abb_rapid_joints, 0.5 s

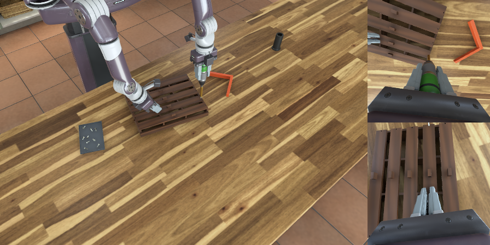R joints -19 82 15 69 85 30 27, 452 60 61, 0 53 -85, 100 0 0, 8. L joints 10 59 9 92 1 20 -11, 480 263 180, 1 0 -100, 0 100 0, 33. Torso joints 872. Base. Camera 1247 -292 1022, -54 33 -77, 51 86 1
T_ROB_R: MoveAbsJ [-18.5,81.6,15.4,68.8,85.0,30.3,27.0], vmax, fine, tool0;
T_ROB_R: g_MoveTo 8.2;
T_ROB_L: MoveAbsJ [10.1,58.6,9.0,92.3,0.8,19.5,-10.7], vmax, fine, tool0;
T_ROB_L: g_MoveTo 33.2;
Set_torso [872.1];
Set_base [0.0,0.0,0.0];

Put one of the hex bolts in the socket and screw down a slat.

T_ROB_R: MoveAbsJ [-18.4,82.4,15.0,68.1,84.4,30.4,27.6], vmax, fine, tool0;
T_ROB_R: g_MoveTo 9.1;
T_ROB_L: MoveAbsJ [9.9,57.1,8.5,92.8,0.4,21.3,-10.2], vmax, fine, tool0;
T_ROB_L: g_MoveTo 1.4;
Set_base [-0.1,0.1,0.0];
